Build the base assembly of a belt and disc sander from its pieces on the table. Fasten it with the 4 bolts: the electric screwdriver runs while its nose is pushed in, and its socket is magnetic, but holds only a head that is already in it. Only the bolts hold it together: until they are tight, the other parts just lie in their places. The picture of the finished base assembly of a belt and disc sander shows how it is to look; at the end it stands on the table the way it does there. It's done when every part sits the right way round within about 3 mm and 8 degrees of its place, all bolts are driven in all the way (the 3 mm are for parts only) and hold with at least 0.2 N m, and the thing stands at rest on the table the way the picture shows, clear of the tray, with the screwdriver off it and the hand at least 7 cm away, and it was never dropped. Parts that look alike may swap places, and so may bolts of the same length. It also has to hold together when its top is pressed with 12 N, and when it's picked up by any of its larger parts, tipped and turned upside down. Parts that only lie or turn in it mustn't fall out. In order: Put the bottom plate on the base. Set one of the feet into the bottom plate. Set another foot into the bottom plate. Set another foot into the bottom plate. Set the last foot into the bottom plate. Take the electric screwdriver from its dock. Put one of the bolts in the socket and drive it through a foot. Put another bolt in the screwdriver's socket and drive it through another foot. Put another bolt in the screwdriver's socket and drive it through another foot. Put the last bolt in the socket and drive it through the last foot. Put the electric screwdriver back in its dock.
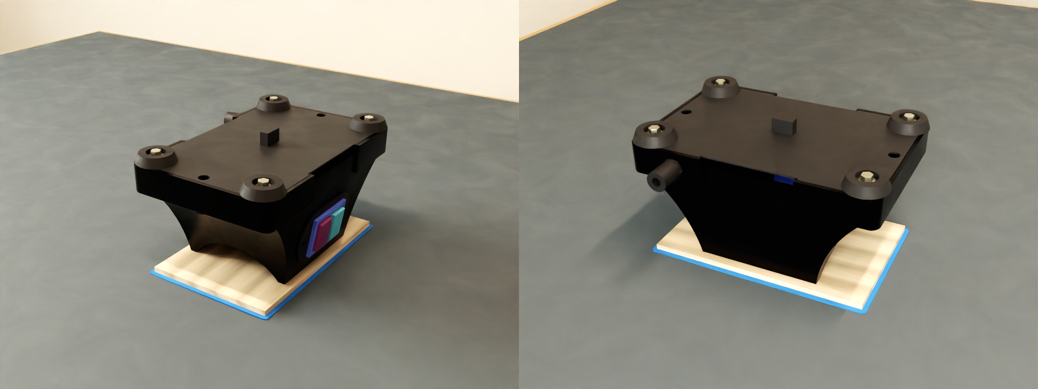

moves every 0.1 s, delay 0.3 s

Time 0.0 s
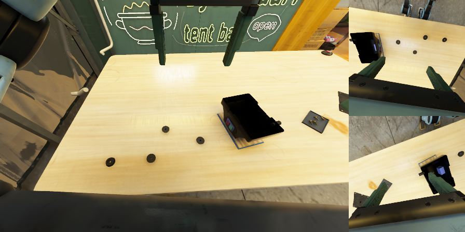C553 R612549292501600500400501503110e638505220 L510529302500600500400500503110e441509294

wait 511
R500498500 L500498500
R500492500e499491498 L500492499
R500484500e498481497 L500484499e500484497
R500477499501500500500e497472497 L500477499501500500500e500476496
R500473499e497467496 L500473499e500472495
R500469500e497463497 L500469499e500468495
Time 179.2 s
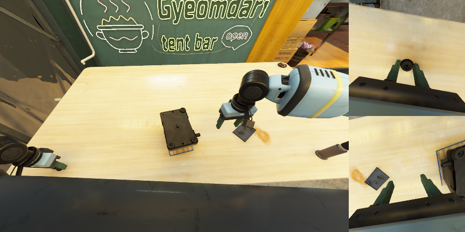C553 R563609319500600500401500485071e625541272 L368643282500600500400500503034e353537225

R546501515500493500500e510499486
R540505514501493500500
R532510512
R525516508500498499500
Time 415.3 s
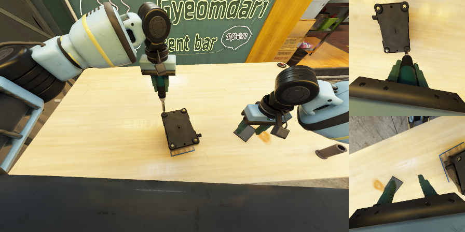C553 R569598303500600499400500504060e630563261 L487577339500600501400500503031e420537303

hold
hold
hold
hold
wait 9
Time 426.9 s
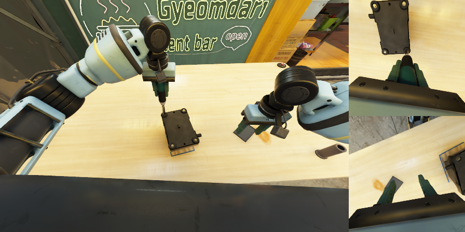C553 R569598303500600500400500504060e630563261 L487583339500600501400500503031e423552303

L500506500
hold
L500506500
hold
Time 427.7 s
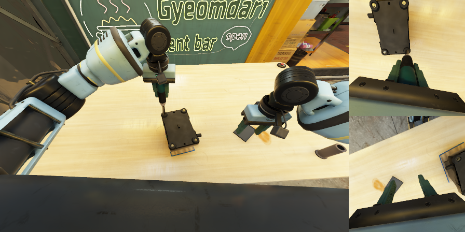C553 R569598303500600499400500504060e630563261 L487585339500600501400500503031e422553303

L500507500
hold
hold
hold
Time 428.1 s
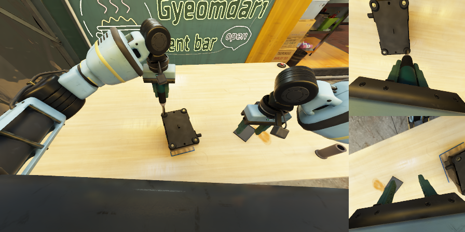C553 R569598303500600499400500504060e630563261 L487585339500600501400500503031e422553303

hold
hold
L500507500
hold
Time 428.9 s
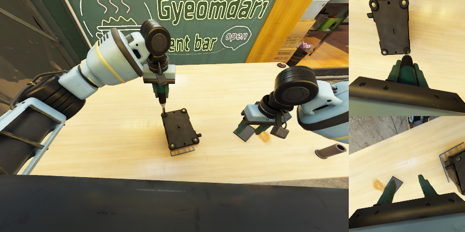C553 R569598303500600500400500504060e630563261 L487585339500600501400500503031e422553303

L500507500
hold
hold
hold
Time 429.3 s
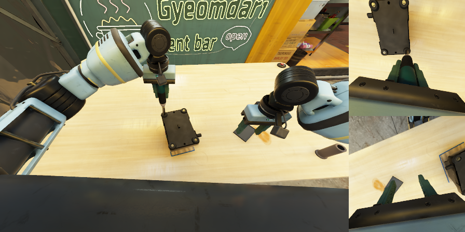C553 R569598303500600500400500504060e630563261 L487585339500600501400500503031e422554303

hold
L499507500
hold
hold
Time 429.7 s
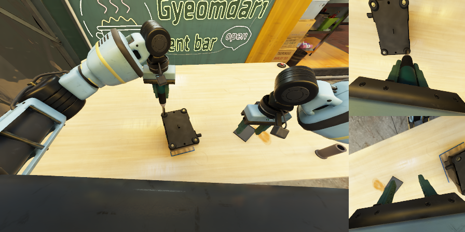C553 R569598303500600500400500504060e630563261 L487586339500600501400500503031e422554303

hold
L500507500
hold
hold
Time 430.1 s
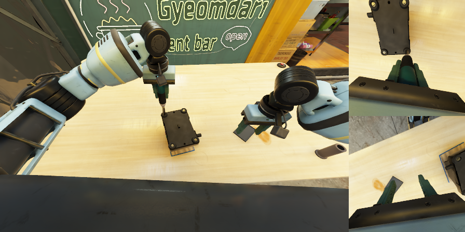C553 R569598303500600500400500504060e630563261 L487586339500600501400500502031e422554303

hold
hold
hold
hold
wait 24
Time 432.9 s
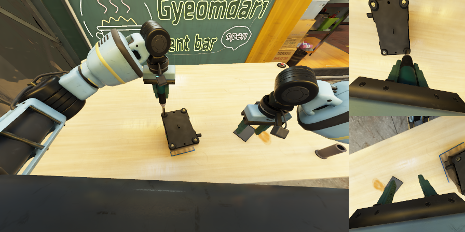C553 R569598303500600500400500504060e630563261 L487586339500600501400500503031e422554303

hold
hold
hold
hold
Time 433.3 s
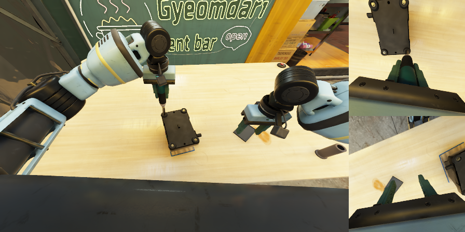C553 R569598303500600500400500504060e630563261 L487586339500600501400500503031e422554303

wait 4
L499506500
L497498500e497495500
L494487498e493484501
L480482493e478475498
L462480487e461469492
L453484483e449468485
L450489481e449477480
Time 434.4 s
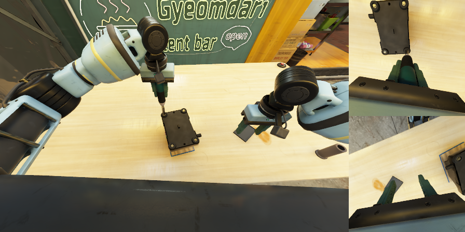C553 R569598303500600499400500504060e630563260 L485583338501600501400501503031e420551302

L449492481
L449492482
L449494481
L451491481
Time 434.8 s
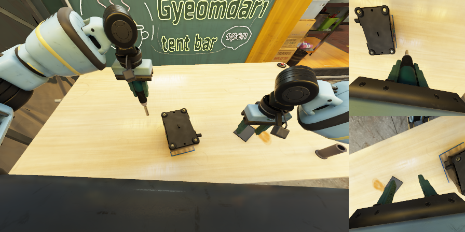C553 R569598303500600500400500504060e631563261 L466577331500600502400500503031e401540297

L458492483e467496472
L466494486
L477496491
L486497495
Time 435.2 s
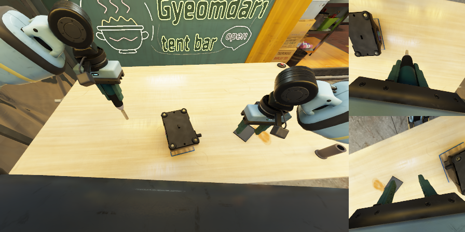C553 R569598303500600500400500504060e631563261 L443574323500600502400500503031e380539282

L493498498
hold
hold
hold
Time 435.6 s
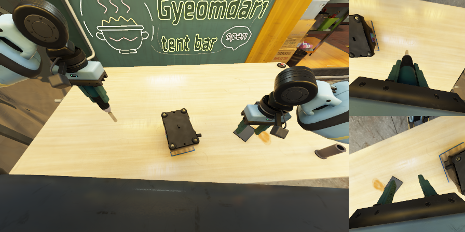C553 R569598303500600499400500504060e630563261 L436573320500600501400500503031e375539277

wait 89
B500498500
B500496500
B500494500
B500492500
B500490500
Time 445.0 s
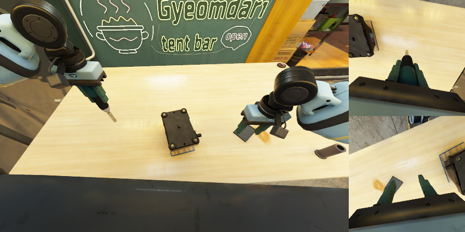C553 R569598303501600499400501504060e631563261 L435573320500600501400500503031e375539277

B500488500
B500486500
B500484500
B500482500
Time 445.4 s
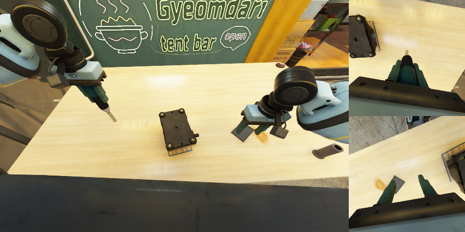C553 R569598303500600499400500504060e631563261 L435573320500600501400500503031e374539277

B500479500
B500477500
B500476500
B500475499
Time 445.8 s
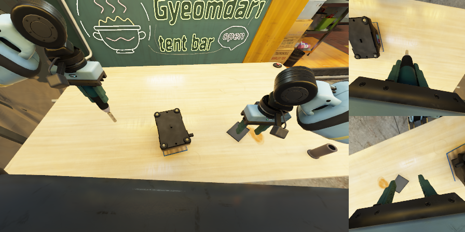C553 R569598303500600499400500504060e631563261 L435573320500600501400500503031e374539277

B500473499
B500471500
B500470500
B500468500
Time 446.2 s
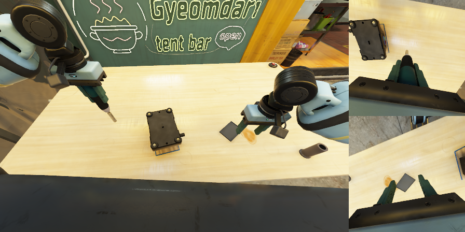C553 R569598303500600499400500504060e630563261 L435573320500600501400500503031e374539277

B500467500
B500466500
B500464500
B500463500
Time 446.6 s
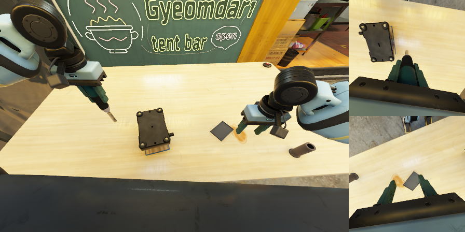C553 R569598303500600499400500504060e630563261 L435573320500600501400500503031e374539277

B500462500
B500462499
B500461499
B500460500
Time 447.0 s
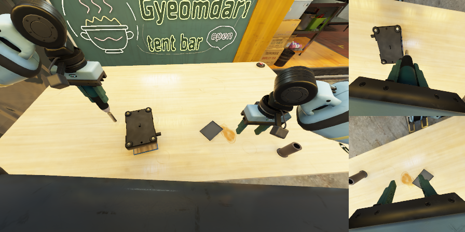C553 R569598303500600499400500504060e631563261 L435573320500600501400500503031e374539277

B500460500
B500460500
B500459500
B500459500
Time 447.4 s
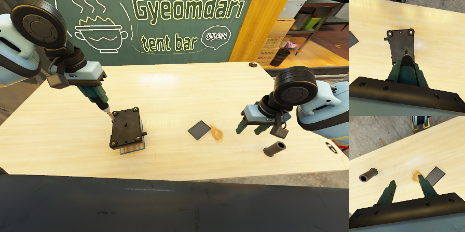C553 R569598303500600499400500504060e631563261 L435573320500600501400500503031e375539277

B500459500
B500459499
B500459499
B500459500
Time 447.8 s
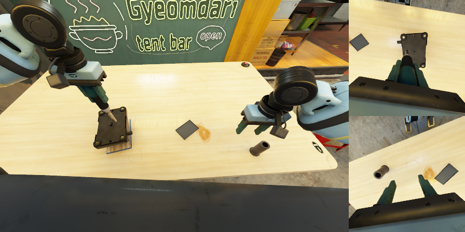C553 R569598303500600499400500504060e633563261 L435573320500600501400500503031e377539277

B500460500
B500461500
B500461500
B500462500
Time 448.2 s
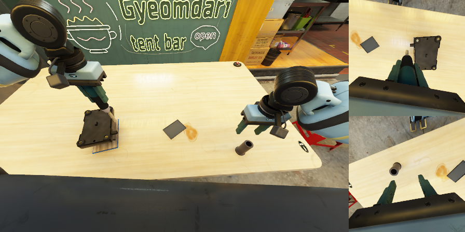C553 R569598303500600499400500504060e630563261 L435573320500600501400500503031e374539277

B500463500
B500464500
B500464500
B500466499
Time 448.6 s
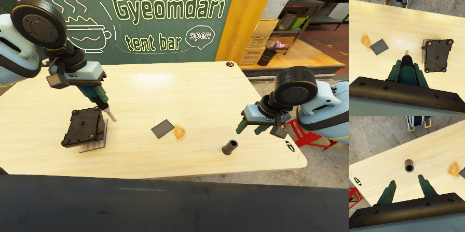C553 R569598303500600499400500504060e630563261 L435573320500600501400500503031e374539277

B500467499
B500469500
B500470500
B500471500
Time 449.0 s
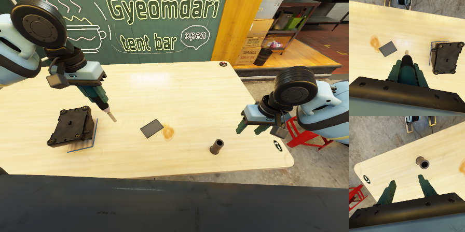C553 R569598303500600499400500504060e630563261 L435573320500600501400500503031e374539277

B500473500
B500475500
B500477500
B500478500
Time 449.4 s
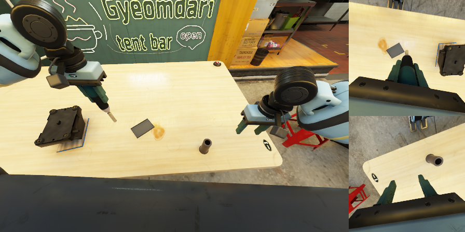C553 R569598303500600499400500504060e630563261 L435573320500600501400500503031e374539277

B500480500
B500482500
B500485500
B500487500
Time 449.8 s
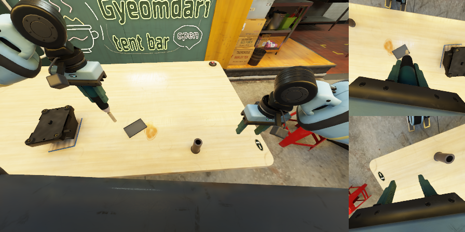C553 R569598303500600499400500504060e630563261 L435573320500600501400500503031e374539277

B500488499
B500490500
B500492500
B500495500
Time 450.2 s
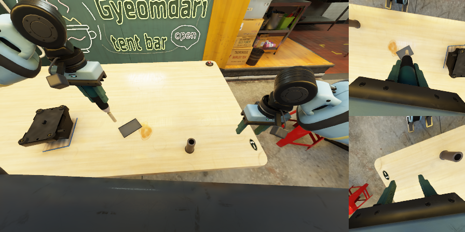C553 R569598303500600499400500504060e631563261 L435573320500600501400500503031e375539277

B500497500
hold
hold
hold
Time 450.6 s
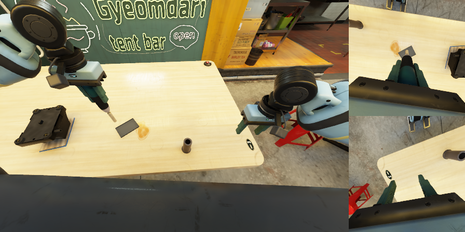C553 R569598303500600499400500504060e630563261 L435573320500600501400500503031e374539277

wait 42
L507500498
L515501496
L528502494
L540503492
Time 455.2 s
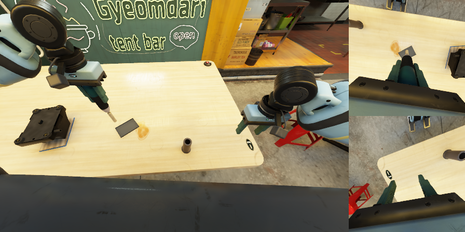C553 R569598303500600499400500504060e630563261 L435573320500600501400500503031e374539277

L546504491e526495524
L547505490e528488522
L548504489
L550503489
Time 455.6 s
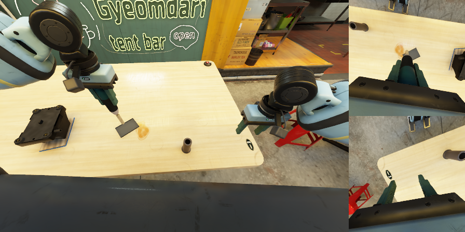C553 R569598303500600499400501504060e630563261 L447574318500600501400500503031e380539283

L550506490e539498523
L550504491
L550504491
L550504492
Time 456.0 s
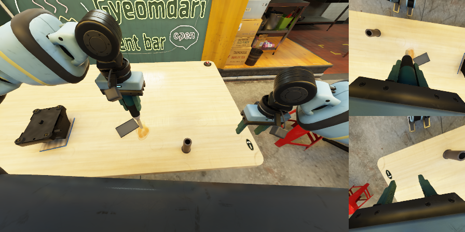C553 R569598303500600499400500504060e630563261 L467577313500600501400500503031e394537293

L549505492
L548506492e545499509
L544506492
L538505492
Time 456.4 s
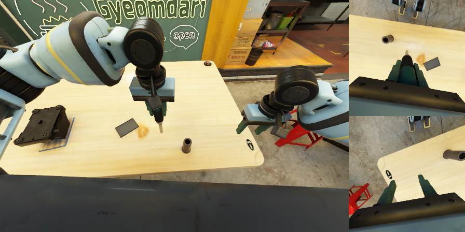C553 R569598303501600499400501504060e630563261 L489578309500600501400500503031e413536301

L530507493
L524507496
L515510498
L508511499
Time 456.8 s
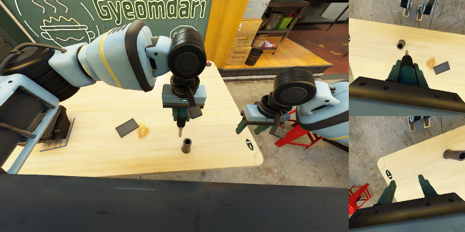C553 R569599304500600499400500504060e630563261 L508582306500600501400500503031e431537304

L503508500
hold
hold
hold
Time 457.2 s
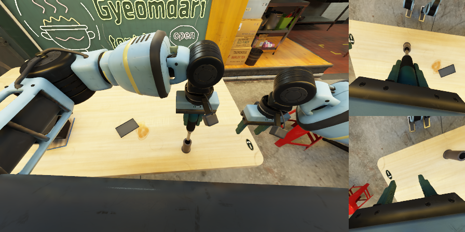C553 R569599304500600499400500504060e630563261 L515586305500600501400500503031e438539305

L500499500499500500500
hold
hold
hold
hold
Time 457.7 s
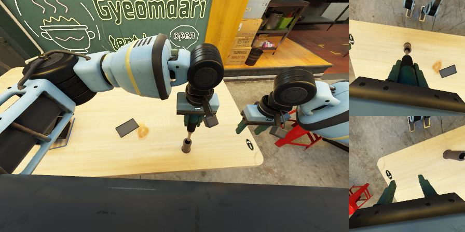C553 R569598304500600500400500504060e630563261 L516587305500600501400500503031e439540305

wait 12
L499503500
L498512499
L498521499
L498525500
L499525500
